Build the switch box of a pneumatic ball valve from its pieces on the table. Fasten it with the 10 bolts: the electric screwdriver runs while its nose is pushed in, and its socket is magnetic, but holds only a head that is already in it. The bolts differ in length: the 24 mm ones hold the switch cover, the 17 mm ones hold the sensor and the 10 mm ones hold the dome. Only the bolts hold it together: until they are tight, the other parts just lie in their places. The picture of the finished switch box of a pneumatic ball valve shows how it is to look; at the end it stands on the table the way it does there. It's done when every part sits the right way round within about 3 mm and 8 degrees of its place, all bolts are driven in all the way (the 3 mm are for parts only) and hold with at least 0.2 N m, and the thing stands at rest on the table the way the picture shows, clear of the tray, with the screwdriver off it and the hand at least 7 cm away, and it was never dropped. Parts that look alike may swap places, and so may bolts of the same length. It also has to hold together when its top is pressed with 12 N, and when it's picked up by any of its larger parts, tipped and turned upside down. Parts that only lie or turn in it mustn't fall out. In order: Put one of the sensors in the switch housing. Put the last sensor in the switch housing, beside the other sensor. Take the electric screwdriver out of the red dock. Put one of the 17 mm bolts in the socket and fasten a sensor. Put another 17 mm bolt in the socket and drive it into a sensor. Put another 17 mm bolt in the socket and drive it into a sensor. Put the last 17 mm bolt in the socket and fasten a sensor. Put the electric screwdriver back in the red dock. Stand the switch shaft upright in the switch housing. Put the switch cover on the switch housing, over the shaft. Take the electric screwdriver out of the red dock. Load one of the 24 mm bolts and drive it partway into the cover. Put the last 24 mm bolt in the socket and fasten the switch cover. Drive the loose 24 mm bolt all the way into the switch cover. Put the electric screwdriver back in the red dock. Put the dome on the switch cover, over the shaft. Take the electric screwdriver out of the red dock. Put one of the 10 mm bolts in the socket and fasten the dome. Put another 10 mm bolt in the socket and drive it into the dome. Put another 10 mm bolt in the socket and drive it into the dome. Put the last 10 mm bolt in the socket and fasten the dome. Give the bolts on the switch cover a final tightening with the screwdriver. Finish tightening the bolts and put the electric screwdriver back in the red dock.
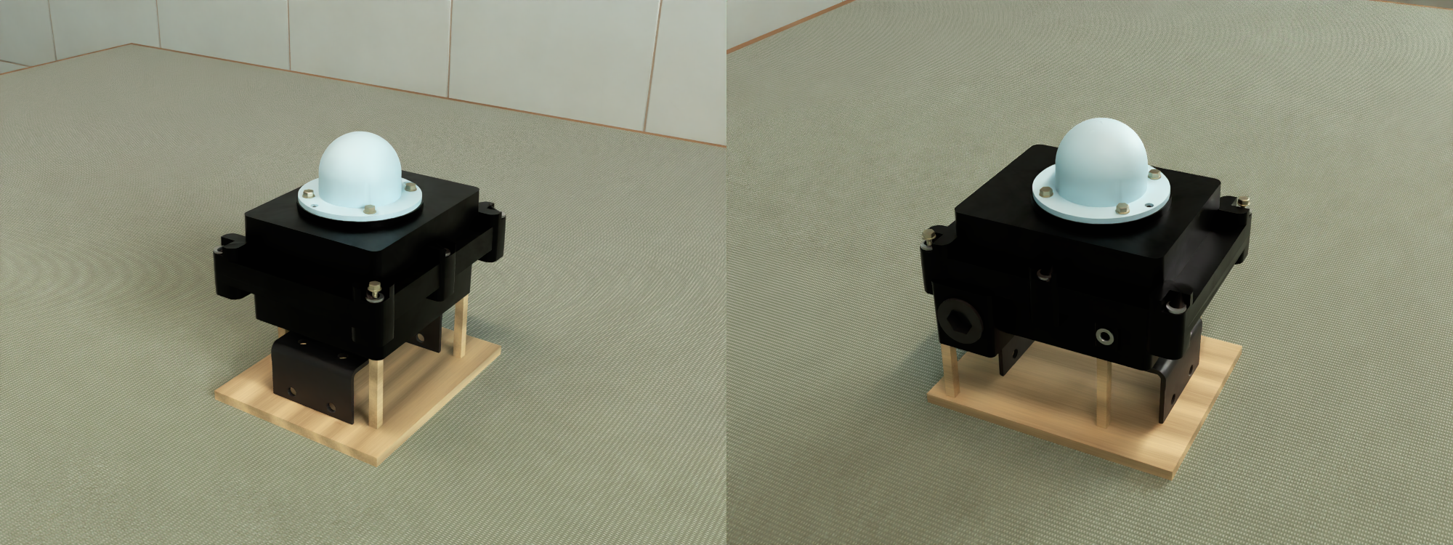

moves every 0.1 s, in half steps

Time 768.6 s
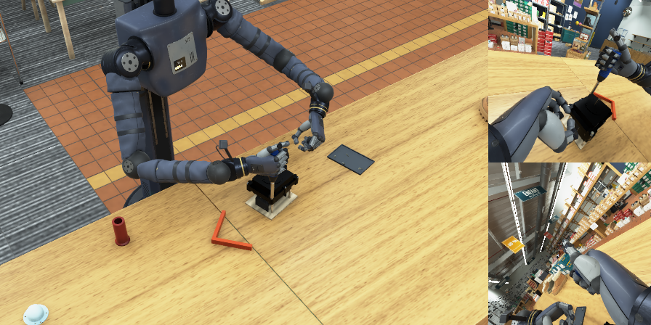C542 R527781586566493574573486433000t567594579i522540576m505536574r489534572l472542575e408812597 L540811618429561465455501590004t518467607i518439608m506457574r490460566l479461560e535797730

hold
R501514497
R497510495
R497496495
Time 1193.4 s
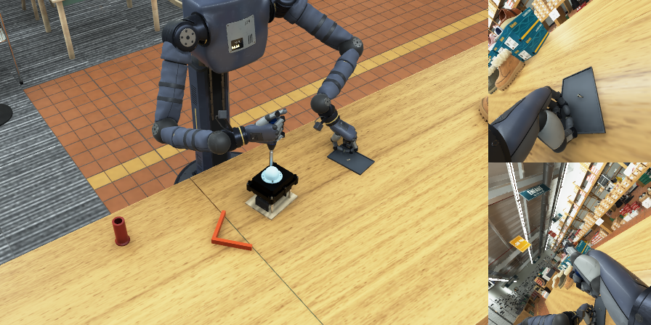C542 R526770612563488577576487436000t568594579i521538576m506530566r489529565l472540574e426812643 L590852657503600499406503535001t517464605i518441607m506456566r490458559l478460554e600787737

Li500499500
L501492502i500501500
L499482503
L500482500500500500500t500499500m500500502r500500502l500500501
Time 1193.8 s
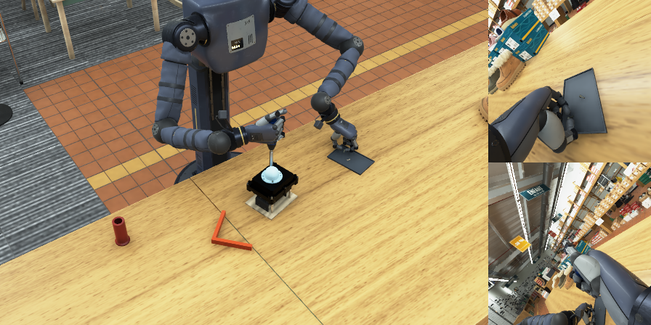C542 R526770612563488577576487436000t568594579i521538576m506530566r489529565l472540574e426812643 L590850657503600499406503535003t517466606i518441607m506456566r490458559l478460554e601787738

L500490500r500500503l500501503
Lt500499500i500499500m500500502r500499503l501502503
Li500499501m500500502r500500502l501501503
Lm500500502r500500502l501501502
Lm500500502l500500502
Lm500500502r500500502
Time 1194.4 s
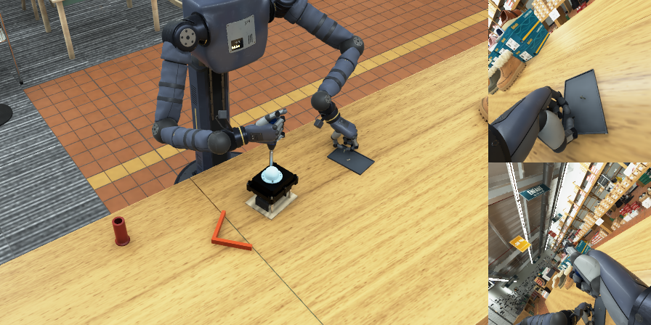C542 R526770612563488577576487436000t568594579i521538576m506530566r489529565l472540574e426812643 L590849657503600499406503535002t517465606i518440608m506456570r490458564l479461558e601786738

Lm500500502r500501501
Lm500500502r500501501l500500501
Lm500500502r500501501
Lm500500502
Lm500500502r500501501
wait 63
L500498500
L500492500500504500500e506488499
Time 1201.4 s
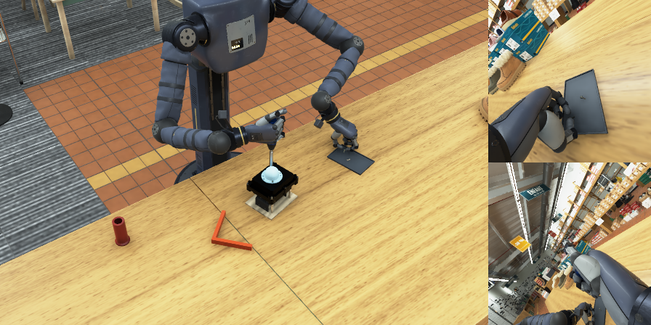C542 R526770612563488577576487436000t568594579i521538576m506530566r489529565l472540574e426812643 L590849657503600499406503535002t517465606i518440608m506456574r490460566l479461559e601786738

L500486500500510500500
L500488500501522502500
L500496500502530504500
L503498501500534504500
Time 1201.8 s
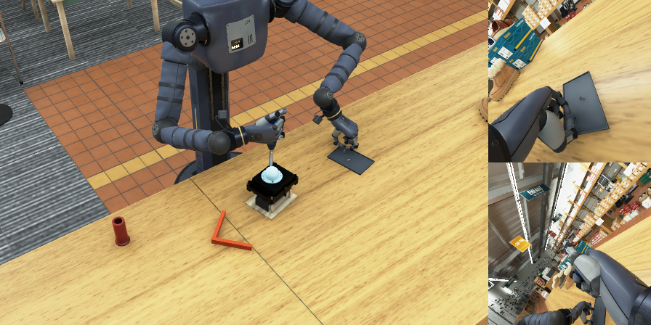C542 R526770612563488577576487436000t568594579i521538576m506530566r489529565l472540574e426812643 L590847657502600500412502548002t517465606i518440608m506456574r490460566l479461559e603783740

L500500500500538504500
L500500500500538504500
L503498501500536504500
L503498501500536504500e513476523
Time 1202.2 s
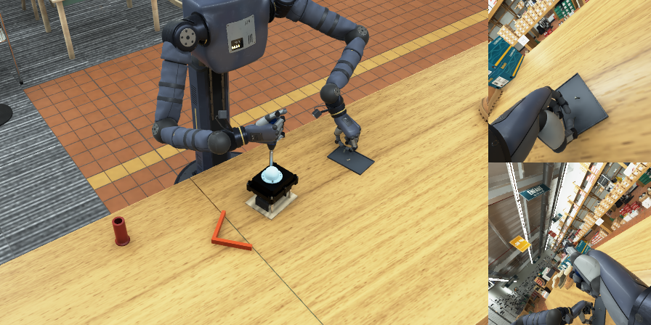C542 R526770612563488577576487436000t568594579i521538576m506530566r489529565l472540574e426812643 L590847657499600500429499571002t517465606i518440608m506456574r490460566l479461559e606779747

L500500500500538504500
L502500499500538504500
L501500502500538504500
L501498502500536504500
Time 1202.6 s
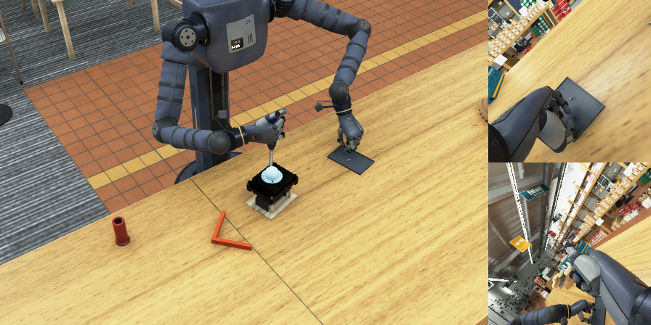C542 R526770612563488577576487436000t568594579i521538576m506530566r489529565l472540574e426812643 L590847657496600501453497588002t517465606i518440608m506456574r490460566l479461559e608774751

L500498500502536504500
L500498500502536504500
L499498498500538504500
L502498499500538504500
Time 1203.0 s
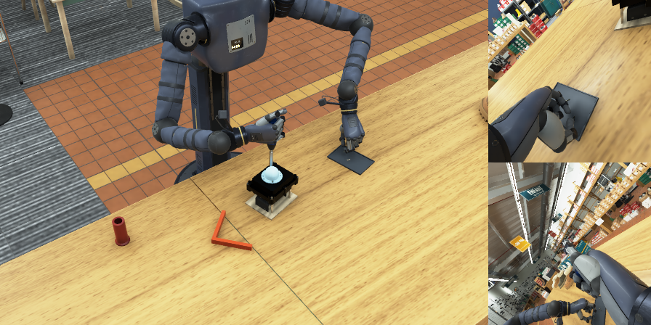C542 R526770612563488577576487436000t568594579i521538576m506530566r489529565l472540574e426812643 L590847657493600504479495598002t517465606i518440608m506456574r490460566l479461559e610770752

L500500500500538504500e508472489
L500500500500538504500
L502500499502536504500
L502498499502536504500
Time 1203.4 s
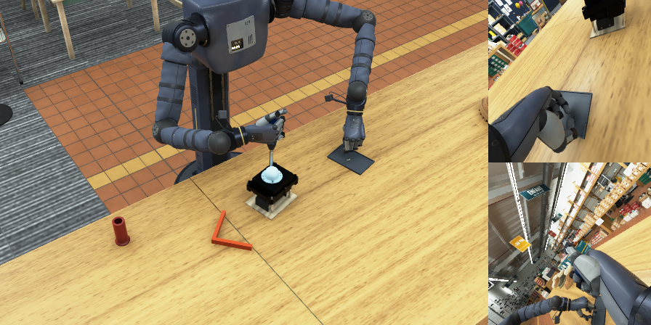C542 R526770612563488577576487436000t568594579i521538576m506530566r489529565l472540574e426813643 L590847657492599507507494600002t517465606i518440608m506456574r490460566l479461559e611765749

L500498500500538504500
L498498501500538504500
L498500501500538504500
L497500499502538504500
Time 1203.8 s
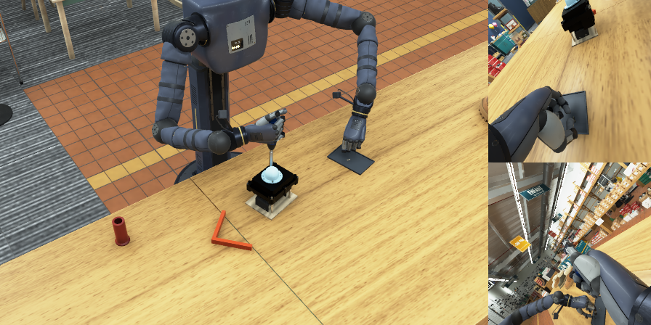C542 R526770612563488577576487436000t568594579i521538576m506530566r489529565l472540574e426813643 L590847657491599509535494594002t517465606i518440608m506456574r490460566l479461559e611767747

L497498499502538504500
L500498500500538504500
L500500500500538504500
L500500500502538504500
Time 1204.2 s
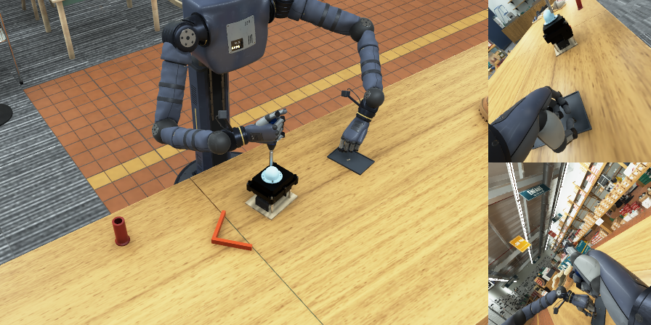C542 R526770612563488577576487436000t568594579i521538576m506530566r489529565l472540574e426813643 L590847657491599512560496580002t517465606i518440608m506456574r490460566l479461559e609771742

L500498500502538504500
L500498500502538504500
L498500501501536502500e487502462
L497500499499536503500
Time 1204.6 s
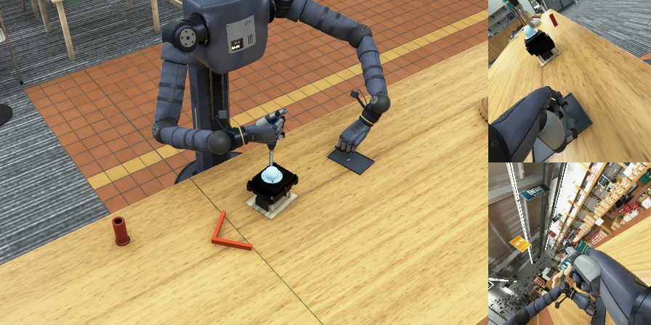C542 R526770612563488577576487436000t568594579i521538576m506530566r489529565l472540574e426812643 L590846657492598516580497560002t517465606i518440608m506456574r490460566l479461559e606773734

L499498498500538504500
L499500498502538504500
L499500498502536504500
L498500501502536504500
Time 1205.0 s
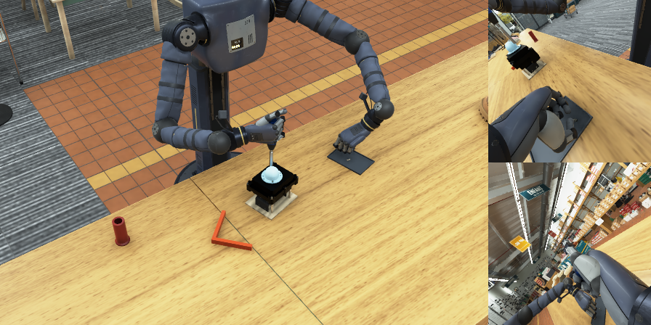C542 R526770612563488577576487436000t568594579i521538576m506530566r489529565l472540574e426812643 L590846656494598518594500535002t517465606i518440608m506456574r490460566l479461559e602774725

L498498501501538502500
L500498500501536502500
L500500500501530502500
L498512501501518502500
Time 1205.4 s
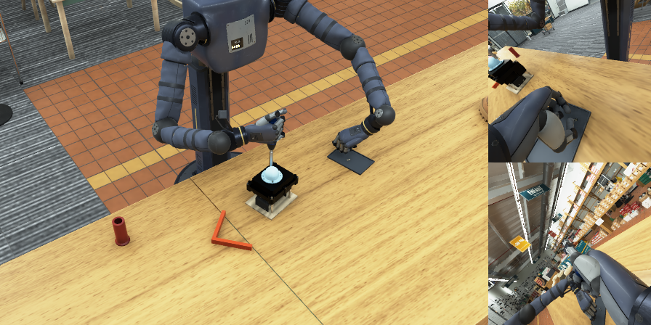C542 R526770612563488577576487436000t568594579i521538576m506530566r489529565l472540574e426812643 L590846656497598519600502510002t517465606i518440608m506456574r490460566l479461559e597774716

L498520501501508502500
L499514503
L501504502
hold
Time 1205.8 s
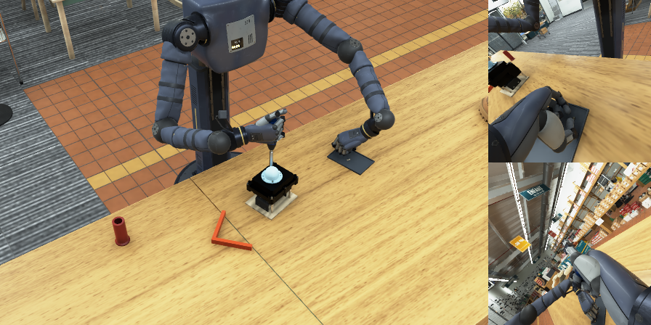C542 R526770612563488577576487436000t568594579i521538576m506530566r489529565l472540574e426812643 L590849657496598520600503506002t517465606i518440608m506456574r490460566l479461559e594776714

hold
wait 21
L500500500499504498500
L499502498501508497500
L497504499502508499500
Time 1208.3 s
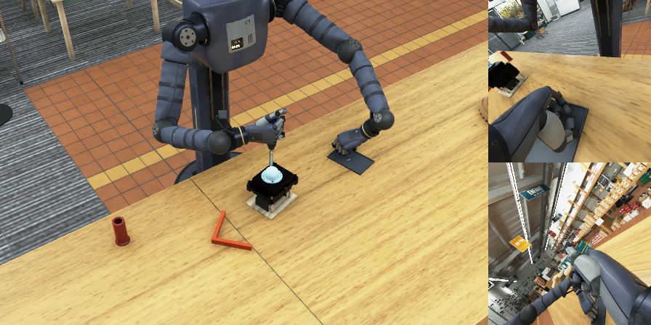C542 R526770612563488577576487436000t568594579i521538576m506530566r489529565l472540574e426812643 L590849656498598520600501503002t517465606i518440608m506456574r490460566l479461559e594776713

L497504499500508500500
L498504501500510500500
L500504500500508500500
L500508500500506500500
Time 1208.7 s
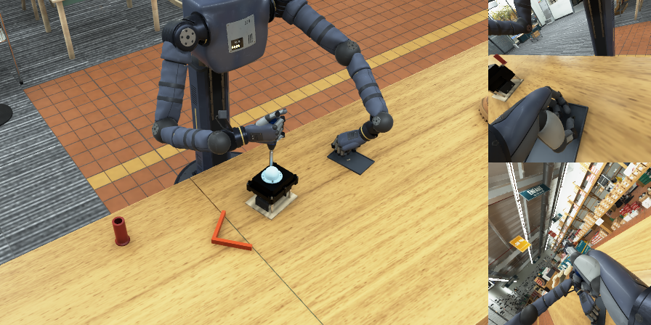C542 R526770612563488577576487436000t568594579i521538576m506530566r489529565l472540574e426812643 L589850656499598520600502497002t517465606i518440608m506456574r490460566l479461559e592776710

L499514503
L499510503
hold
hold
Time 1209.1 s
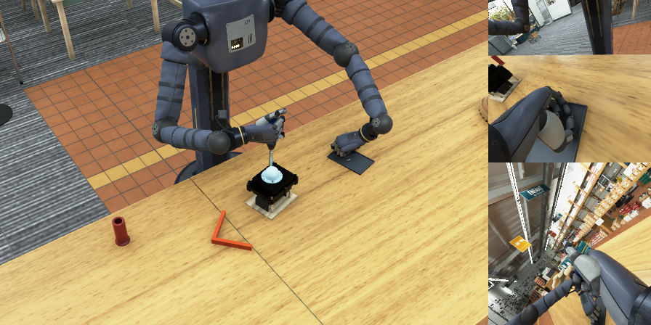C542 R526770612563488577576487436000t568594579i521538576m506530566r489529565l472540574e426812643 L589852656499598520600502496002t517465606i518441608m506456574r490460566l479461559e590777709

Lt500498501i500503500
Lt500499500i500502499
Lt500498499i500503498m500500497r500500497l500499498
Lt500498499i500502499l501500497
L498504501m500500497r500500497l501500497
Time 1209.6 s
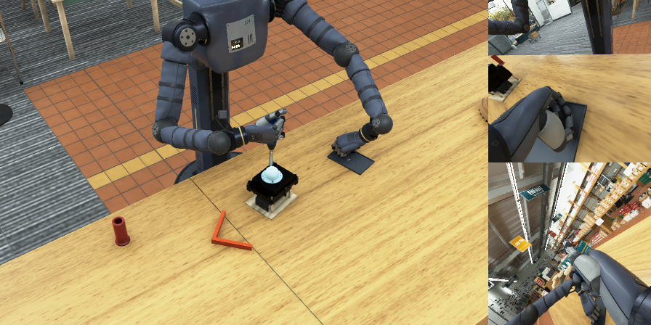C542 R526770612563488577576487436000t568594579i521538576m506530566r489529565l472540574e426812643 L590852656500598520600501496000t518463604i519444606m507456571r490460563l479461557e590777709

Li500501500m500500497r500500497l501500498
L498496501m500500497l500499498
Li500501500m500500497r500499498e502494499
L500504500t500499500m500500497r500499498l500499498
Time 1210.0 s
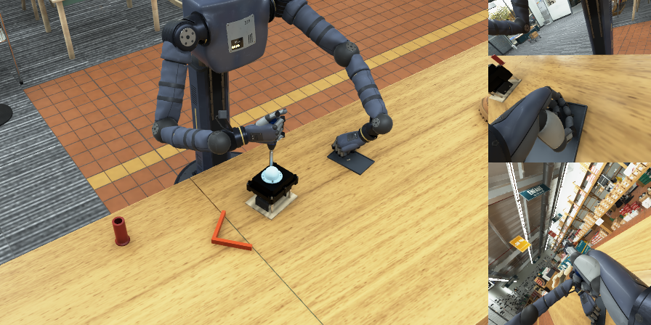C542 R526770612563488577576487436000t568594579i521538576m506530566r489529565l472540574e426812643 L589852656499598521600502496000t518462605i519445606m507456568r490460561l479460555e591777709

hold
L498496501t500499500i500501500r499499499l500499499
Lr499499499
Lt500499500
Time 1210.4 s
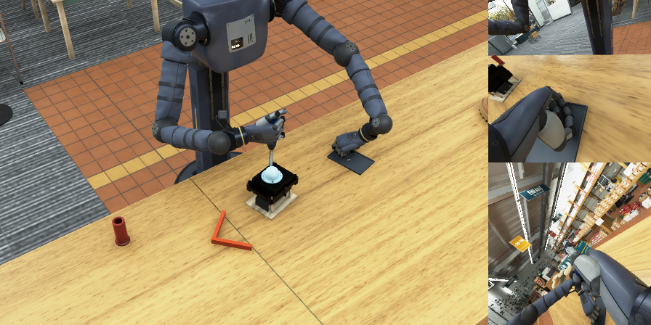C542 R526770612563488577576487436000t568594579i521538576m506530566r489529565l472540574e426812643 L589852656499598521600502496000t518461604i519446606m507456566r490459559l479459554e591776709

Li500501500
Lt500499500
hold
L500502500t500499500
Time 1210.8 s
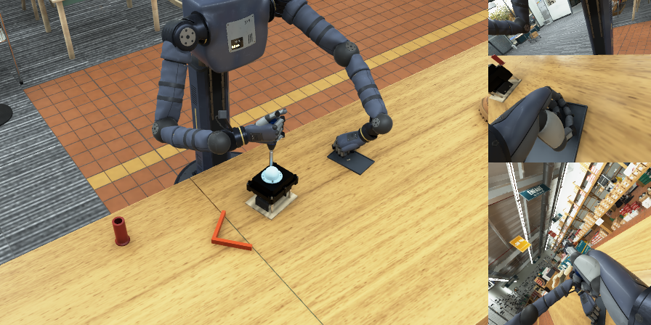C542 R526770612563488577576487436000t568594579i521538576m506530566r489529565l472540574e426812643 L589852656499598521600502496000t518461605i519446606m507456566r490458559l479459554e591776709

L500504500i500501500
L500504500
Lt500499500
L500502500
hold
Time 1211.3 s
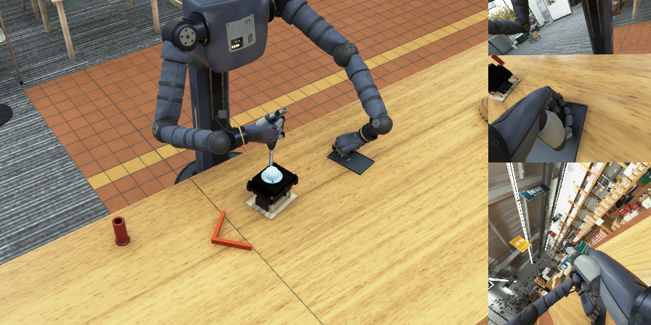C542 R526770612563488577576487436000t568594579i521538576m506530566r489529565l472540574e426812643 L589852656499598521600502496000t518460605i519447607m507456566r490458559l479459554e590777709

hold
L500502500500498500500t500499500
L500498500
L499492503i500501500
L499486503
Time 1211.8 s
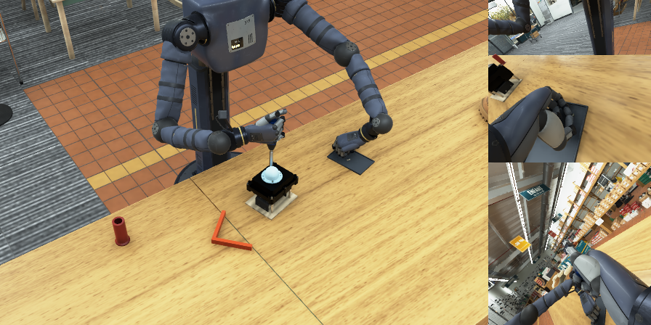C542 R526770611563488577576487436000t568594579i521538576m506530566r489529565l472540574e426812643 L589851656499598521600502497000t518460605i519447607m507456566r490458559l479459554e591776710

L500484500t500498500
L502482499
L502478499i500502499
L501480502
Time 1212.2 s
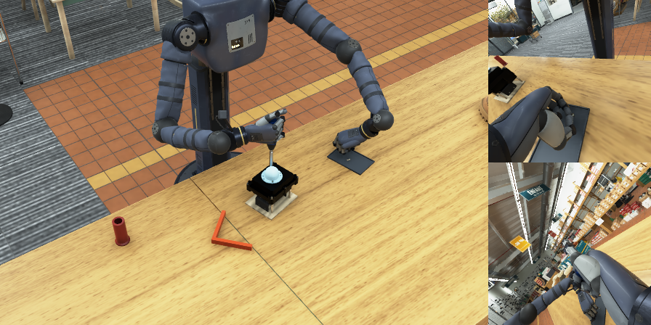C542 R526770612563488577576487436000t568594579i521538576m506530566r489529565l472540574e426812643 L589847656499598521600501497000t518460606i519446607m507456566r490458559l479459554e593775711

hold
hold
L500500500
hold
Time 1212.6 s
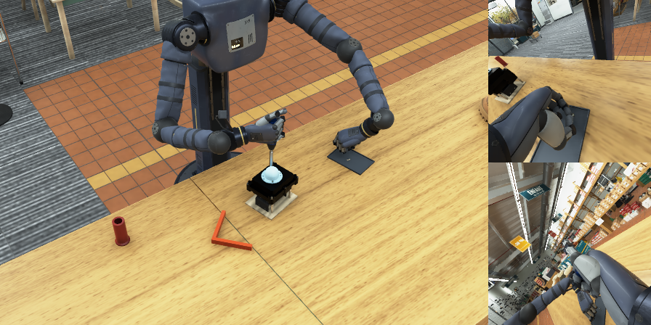C542 R526770612563488577576487436000t568594579i521538576m506530566r489529565l472540574e426812643 L590846656499598521600502497000t518460606i519446607m507456566r490458559l479459554e593774711

hold
hold
hold
hold
hold
hold
hold
hold
hold
hold
hold
hold
Lt500498499
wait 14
